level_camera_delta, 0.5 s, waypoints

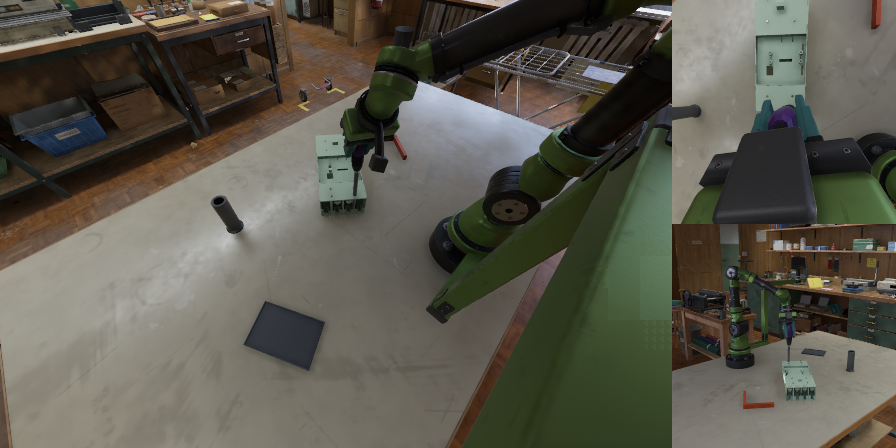R 47 317 437, -15 86 48, 96 2 27, 31. Camera 536, 0 81 58, 100 0 0

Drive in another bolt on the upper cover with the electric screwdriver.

R501499500499501499469
